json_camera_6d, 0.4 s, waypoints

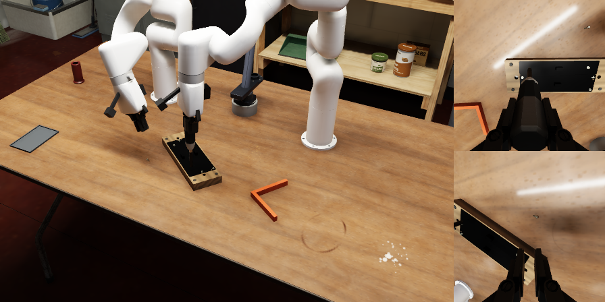R -287 -91 1706, 31 89 34, -72 -2 69, 12. L -110 -85 1553, -5 82 56, -43 -53 73, 30. Camera 1049, 0 -81 -58
{"right": {"position": [-0.287, -0.091, 1.706], "rotation": [-0.621, 0.461, -0.634, -0.721, -0.019, 0.692], "gripper": 0.012}, "left": {"position": [-0.110, -0.085, 1.553], "rotation": [-0.903, 0.203, -0.379, -0.427, -0.530, 0.733], "gripper": 0.030}}

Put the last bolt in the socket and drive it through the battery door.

{"right": {"position": [-0.273, -0.058, 1.713], "rotation": [-0.188, 0.541, -0.820, -0.979, -0.040, 0.198], "gripper": 0.012}, "left": {"position": [-0.110, -0.086, 1.552], "rotation": [-0.903, 0.203, -0.379, -0.427, -0.530, 0.733], "gripper": 0.000}}
